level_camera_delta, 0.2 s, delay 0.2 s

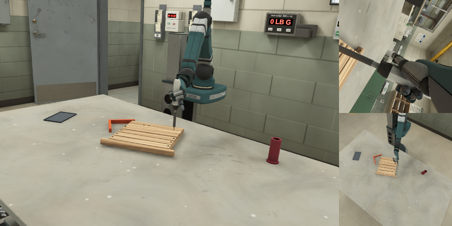R 0 312 1199, -78 33 -53, 53 -10 -84, 0, tips 65 96 79, 22 32 68, 4 34 59. Base. Camera 501, 2 29 96, 100 -6 0

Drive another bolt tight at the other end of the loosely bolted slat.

R512511492500497499500t499500501i501502495m500505496
